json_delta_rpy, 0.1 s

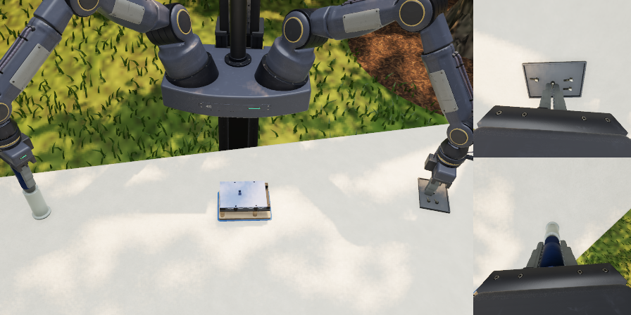R 522 -499 134, 0 1 -100, -57 -82 -1, 33. L 396 557 16, -2 -8 -100, 95 -31 0, 4. Base. Camera 1233 56 920, -72 -3 -69, -5 100 0

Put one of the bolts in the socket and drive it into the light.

{"right": {"grip": 0.00}, "left": {"grip": 0.00}}
